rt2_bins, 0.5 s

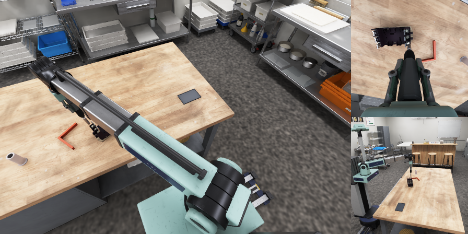R 686 355 272, 0 -1 -100, -36 93 -1, 29. Base. Camera 20 138 899, 52 -25 -82, -44 -90 0

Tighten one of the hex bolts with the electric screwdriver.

0 129 124 119 130 127 128 255 128 128 128
